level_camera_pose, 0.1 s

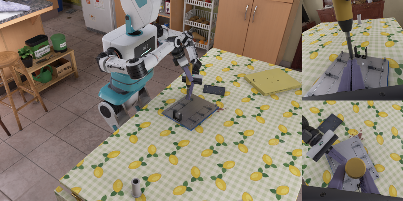R 211 900 1393, 40 91 9, 22 -1 -98, 31. L 212 1056 1406, -26 41 -87, -96 0 29, 1. Base. Camera 1153, -1 61 79, 100 2 0
R553725598540591509522499402031 L553764602474541413404500529001 B500500500

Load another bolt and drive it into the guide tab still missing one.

R553725599538591517542499409000 L553764602474541413404500529000
